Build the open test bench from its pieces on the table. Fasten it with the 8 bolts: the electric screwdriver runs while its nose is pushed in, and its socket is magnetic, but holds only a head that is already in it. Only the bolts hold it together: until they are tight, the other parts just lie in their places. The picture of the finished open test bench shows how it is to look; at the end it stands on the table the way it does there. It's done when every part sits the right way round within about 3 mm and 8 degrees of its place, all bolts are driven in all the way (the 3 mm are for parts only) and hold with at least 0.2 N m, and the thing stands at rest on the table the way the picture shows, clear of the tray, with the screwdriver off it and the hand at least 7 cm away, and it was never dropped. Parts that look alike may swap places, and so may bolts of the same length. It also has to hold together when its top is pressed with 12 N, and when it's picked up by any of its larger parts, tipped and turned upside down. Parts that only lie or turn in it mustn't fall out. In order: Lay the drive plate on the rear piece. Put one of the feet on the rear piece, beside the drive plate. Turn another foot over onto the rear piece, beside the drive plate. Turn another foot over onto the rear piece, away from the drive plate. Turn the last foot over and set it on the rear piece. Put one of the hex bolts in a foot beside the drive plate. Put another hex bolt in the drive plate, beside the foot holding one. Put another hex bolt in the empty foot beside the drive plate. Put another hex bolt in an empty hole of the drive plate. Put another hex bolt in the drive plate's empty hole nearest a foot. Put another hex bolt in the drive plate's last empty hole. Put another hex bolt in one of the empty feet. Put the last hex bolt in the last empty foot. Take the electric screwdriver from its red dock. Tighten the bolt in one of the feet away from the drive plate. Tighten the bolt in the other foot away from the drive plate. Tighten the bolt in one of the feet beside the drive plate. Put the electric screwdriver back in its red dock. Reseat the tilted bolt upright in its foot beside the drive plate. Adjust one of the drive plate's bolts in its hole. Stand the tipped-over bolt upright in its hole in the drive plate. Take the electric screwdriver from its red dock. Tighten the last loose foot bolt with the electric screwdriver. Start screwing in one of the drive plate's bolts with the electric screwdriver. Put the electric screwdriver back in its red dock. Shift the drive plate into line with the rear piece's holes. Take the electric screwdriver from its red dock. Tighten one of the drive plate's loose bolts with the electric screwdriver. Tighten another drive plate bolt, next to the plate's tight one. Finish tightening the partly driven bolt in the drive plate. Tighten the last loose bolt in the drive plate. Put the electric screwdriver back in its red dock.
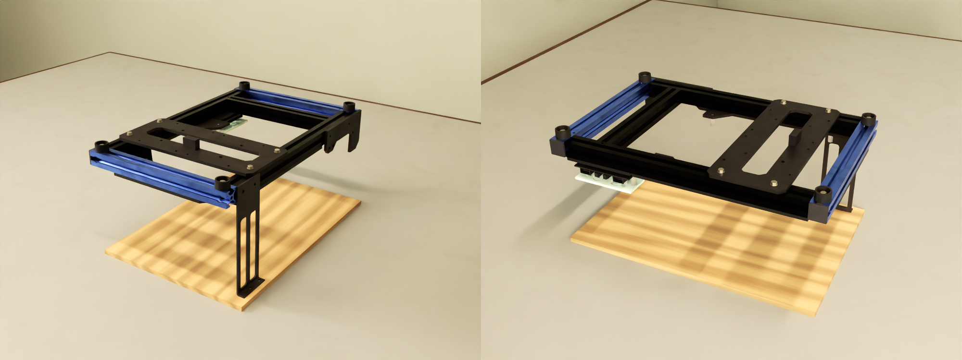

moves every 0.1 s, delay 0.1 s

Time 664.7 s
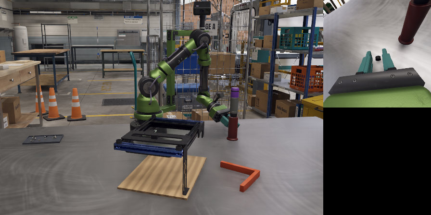C513 R588603594559553439428500431030e545502601

R501500499513500512500
R501500499513500512500
R502501499513500512500e489491471
R502502499513500512500
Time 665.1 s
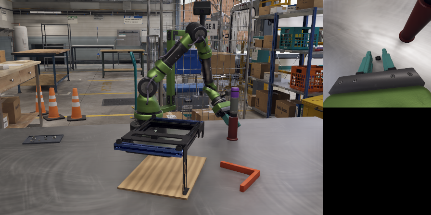C513 R589603593547574451427500431030e539495588

R501502499513500512500
R500502499513500512500
R500501499513500512500
R501501499513500512500
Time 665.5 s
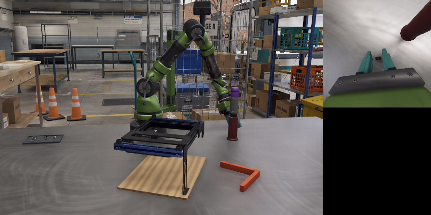C513 R589603593531589467427500431030e535493577

R501501499513500513500
R501501499513499513500
R500502500513499512500
R500502500513500512500
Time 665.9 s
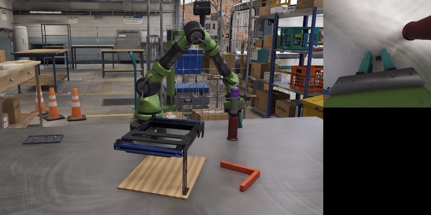C513 R590604592513598486428500431030e535496566

R500502500513500512500
R499502500513500512500
R499502500512500510500
R500502500510500508500
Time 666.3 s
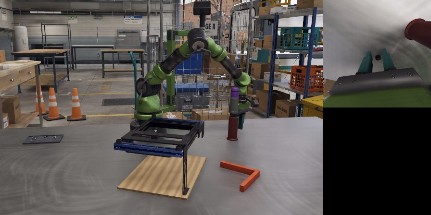C513 R589605592495600506428500431030e537503556

R500501500507500506500
R500501500504500505500
hold
hold
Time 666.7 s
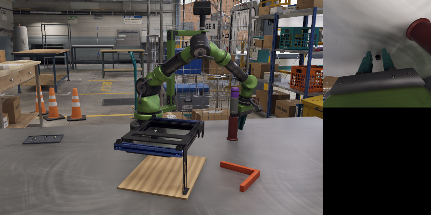C513 R589605592486598515428500431030e539509551

hold
hold
R500500500501500500500
hold
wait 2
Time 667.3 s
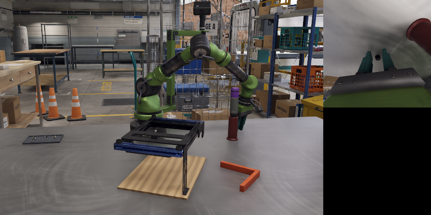C513 R589605592486598515428500431030e539509551

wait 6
R500500500500500500497
R499501500500500500507
R499502501
R499503501
R499503501
hold
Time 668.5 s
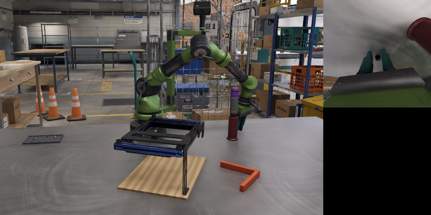C513 R589606592486598516428500431027e539509551

R499501500
R500501500500500500473
hold
R500500500
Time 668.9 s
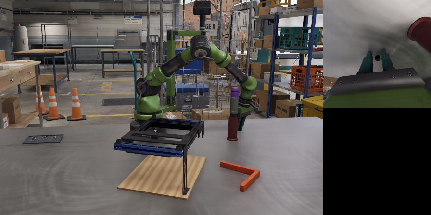C513 R589607593486598516428500431027e539510551

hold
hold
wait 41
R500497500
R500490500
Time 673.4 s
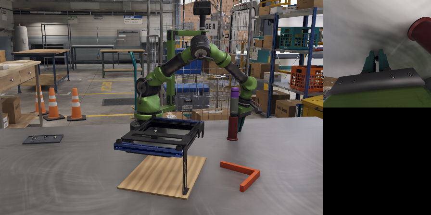C513 R589607593486598516428500431015e539510551

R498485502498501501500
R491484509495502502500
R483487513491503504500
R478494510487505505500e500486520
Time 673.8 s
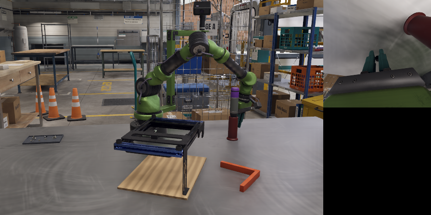C513 R587601594485598512426497432015e538505553

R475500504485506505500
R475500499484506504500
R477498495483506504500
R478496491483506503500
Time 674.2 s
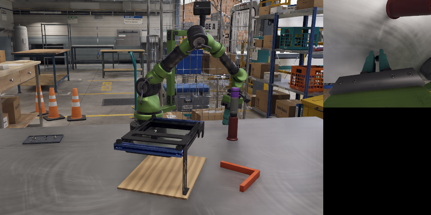C513 R576600596479597492422478441016e537499563

R479494488483506502500
R480492485483506502500
R482490482483507501500
R482488479484507500500
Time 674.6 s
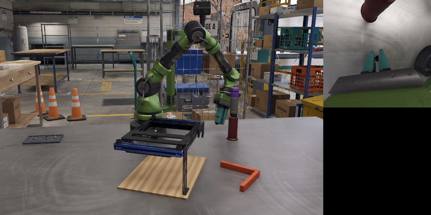C513 R567597591474592470418462457015e535495571

R482487477484506500500
R484487476483506500500
R485486475483506499500
R484484472483506498500
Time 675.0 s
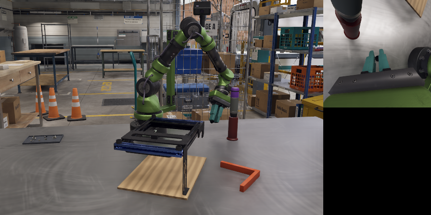C513 R560592581470582451414454476015e532491576

R484484470483505498500
R484484468483505497500
R485483466483505496500
R485482464483505496500
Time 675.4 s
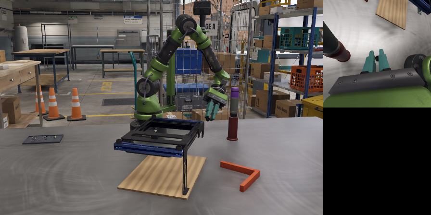C513 R553584568469568434411455496015e527487579

R484482463483505495500
R485481463483504494500
R486480462483504494500
R486479462484504494500e489495496
